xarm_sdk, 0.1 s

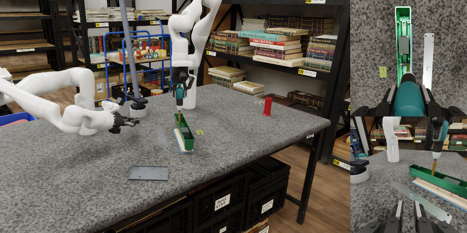R 348 -217 132, -25 91 -32, 96 26 0, 17. L 388 8 231, 0 0 -100, -47 -88 0, 37. Camera 1412 -773 628, -75 55 -37, 59 81 1
right.set_servo_cartesian([347.6, -217.4, 132.5, 179.9, -71.5, 105.4])
right.set_gripper_position(171)
left.set_servo_cartesian([388.1, 8.2, 230.9, -179.8, -0.1, -28.3])
left.set_gripper_position(364)

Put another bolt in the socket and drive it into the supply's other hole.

left.set_servo_cartesian([388.1, 8.3, 228.7, -179.8, 0.0, -28.3])
left.set_gripper_position(269)
